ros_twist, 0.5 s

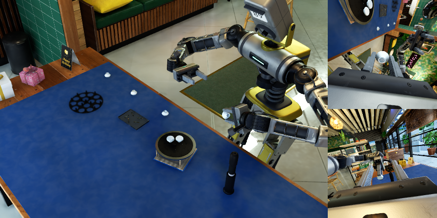R 399 -44 402, 0 98 19, 100 0 -1, 54. L 354 112 298, 0 -89 -46, -1 -46 89, 36. Base. Camera 1149 983 1280, -38 -67 -64, -87 50 -1

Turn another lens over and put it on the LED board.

right_twist: {linear: {x: 0.000, y: 0.000, z: 0.000}, angular: {x: 0.00, y: 0.00, z: 0.00}}
right_gripper: {position: 0.054}
left_twist: {linear: {x: 0.065, y: -0.150, z: 0.133}, angular: {x: -1.03, y: 0.00, z: 0.01}}
left_gripper: {position: 0.033}
cmd_vel: {linear: {x: 0.000, y: 0.000}, angular: {z: 0.000}}
